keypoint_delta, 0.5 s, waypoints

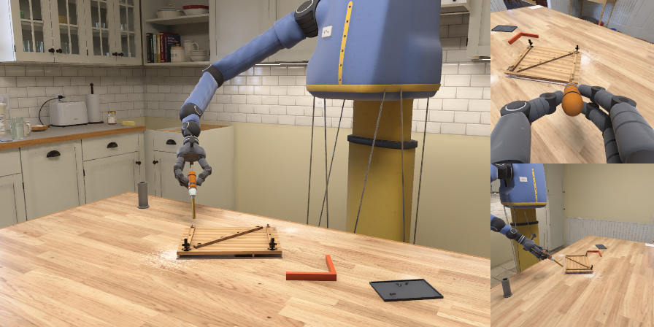R -196 368 1579, 9 62 -78, -99 0 -11, 18, tips 0 -25 175, 15 19 177, -15 13 176. Base. Camera 523, 0 19 98, 100 0 0

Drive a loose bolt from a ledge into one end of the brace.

R502507490481496495509497500t500520492i500478490m500491497 B500500500
